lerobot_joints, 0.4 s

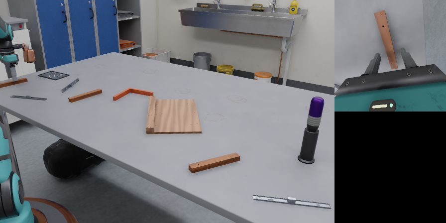R joints -76 20 91 0 68 64, 248 759 37, 0 0 -100, -21 98 0, 56. Base. Camera 89 -969 526, 49 77 -41, 84 -54 -1
{"j1.pos": -76.2, "j2.pos": 20.5, "j3.pos": 90.9, "j4.pos": 0.0, "j5.pos": 68.3, "j6.pos": 64.3, "grip.pos": 51, "forward.pos": 0.0, "left.pos": 0.0, "turn_left.pos": 0.0}

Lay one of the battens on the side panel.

{"j1.pos": -76.1, "j2.pos": 21.0, "j3.pos": 92.0, "j4.pos": 0.0, "j5.pos": 66.6, "j6.pos": 64.2, "grip.pos": 51, "forward.pos": 0.0, "left.pos": 0.0, "turn_left.pos": 0.0}
